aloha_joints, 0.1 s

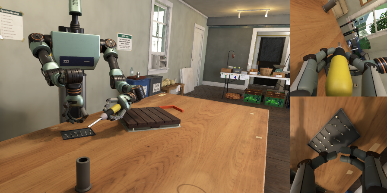R joints 47 -14 56 -6 -107 136, 615 -98 811, -7 5 -100, -60 -80 0, 5, tips 0 -11 129, 12 10 130, -12 10 130. L joints 39 -1 55 67 -66 74, 713 34 874, 42 -85 -31, -30 -45 84, 24, tips 0 24 145, 12 -16 146, -12 -17 146. Torso joints 641. Base. Camera 1608 -264 1168, -86 47 -21, 47 88 5
[0.677, -0.012, 0.957, 1.175, -1.153, 1.297, 0.19, 0.000, 0.024, 0.145, 0.012, -0.016, 0.146, -0.012, -0.017, 0.146, 0.824, -0.247, 0.973, -0.108, -1.869, 2.374, 0.04, 0.000, -0.011, 0.129, 0.012, 0.010, 0.130, -0.012, 0.010, 0.130, 0.641, 0.000, 0.000, 0.000]

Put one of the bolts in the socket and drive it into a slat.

[0.677, -0.012, 0.960, 1.173, -1.154, 1.301, 0.07, 0.000, 0.003, 0.137, 0.012, 0.000, 0.140, -0.012, 0.002, 0.138, 0.835, -0.235, 0.901, -0.095, -1.808, 2.385, 0.04, 0.000, -0.011, 0.129, 0.012, 0.011, 0.131, -0.012, 0.010, 0.130, 0.641, 0.000, 0.000, 0.000]
